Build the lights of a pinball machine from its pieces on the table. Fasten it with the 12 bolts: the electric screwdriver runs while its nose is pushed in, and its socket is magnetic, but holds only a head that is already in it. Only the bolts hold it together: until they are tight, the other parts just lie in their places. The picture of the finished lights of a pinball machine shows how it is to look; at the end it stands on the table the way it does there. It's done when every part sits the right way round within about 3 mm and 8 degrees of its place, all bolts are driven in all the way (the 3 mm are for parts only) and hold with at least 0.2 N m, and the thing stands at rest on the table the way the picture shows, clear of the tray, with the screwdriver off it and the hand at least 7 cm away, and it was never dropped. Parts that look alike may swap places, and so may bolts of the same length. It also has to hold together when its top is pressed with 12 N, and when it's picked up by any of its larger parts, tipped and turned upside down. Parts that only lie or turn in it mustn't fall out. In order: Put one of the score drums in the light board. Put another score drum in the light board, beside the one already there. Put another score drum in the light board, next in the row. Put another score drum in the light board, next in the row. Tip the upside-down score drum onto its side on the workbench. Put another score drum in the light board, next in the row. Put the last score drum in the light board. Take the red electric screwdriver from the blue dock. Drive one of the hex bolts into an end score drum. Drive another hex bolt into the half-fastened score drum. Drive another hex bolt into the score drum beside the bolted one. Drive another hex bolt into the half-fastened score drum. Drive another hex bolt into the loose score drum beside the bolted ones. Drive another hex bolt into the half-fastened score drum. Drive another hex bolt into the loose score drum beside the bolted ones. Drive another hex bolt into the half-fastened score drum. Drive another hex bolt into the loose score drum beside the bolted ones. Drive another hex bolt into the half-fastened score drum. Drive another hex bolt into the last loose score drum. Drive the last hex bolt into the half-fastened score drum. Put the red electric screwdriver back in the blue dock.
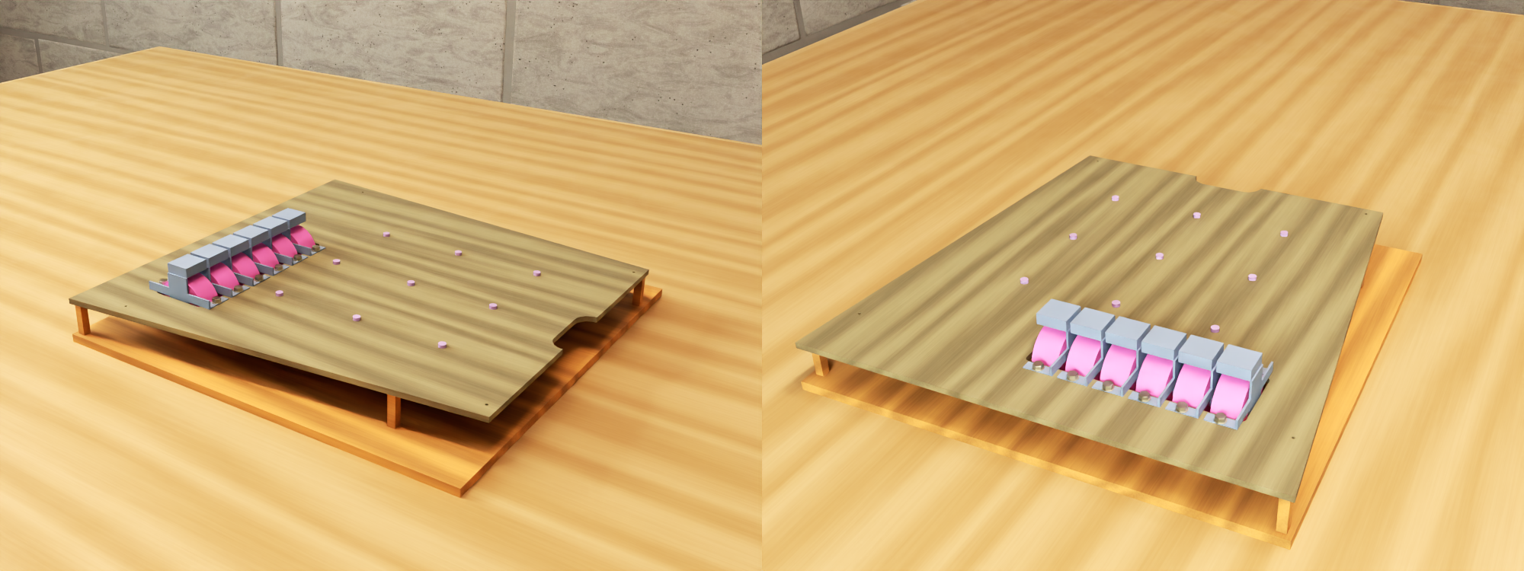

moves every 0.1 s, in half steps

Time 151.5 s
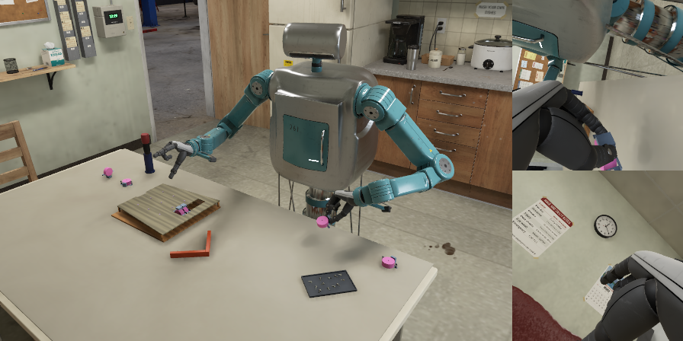C525 R413662605445548431470412463072t515488623i515605624m506544574e465666717 L556699572445584498540524411005t516469624i517442626m506455563e648665590

L467480483527484481500e463516460
L466484481528484483500
L466488481528484483500
L467492483527484481500
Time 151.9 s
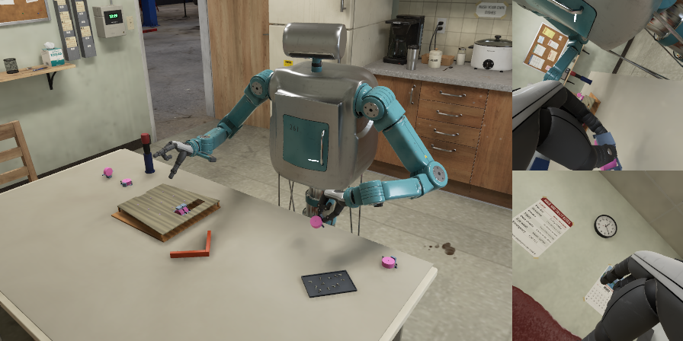C525 R412662605445548431470412463072t515488623i515605624m506544574e465666717 L549696569457590510553535423005t516469624i517442626m506455563e640668581

L465498484527484479500
L464500482527484479500
L466500481527486479500t502488497
L466498481527486479500
